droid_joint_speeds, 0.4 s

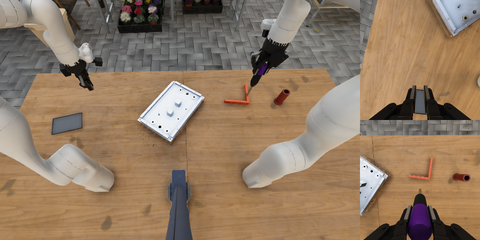R joints 11 6 15 102 -2 71 4, 412 -335 300, 2 1 -100, 0 -100 -1, 31. L joints -51 23 -57 107 21 62 55, 421 379 220, 0 0 -100, -94 -34 0, 15. Camera -94 -2 808, 49 -1 -87, -2 -100 0

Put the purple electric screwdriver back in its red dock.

[-0.44, 0.18, 0.23, -0.25, -0.10, 0.10, 0.68, 0.99, 0.00, 0.00, 0.00, 0.00, 0.00, 0.00, 0.00, 0.82]
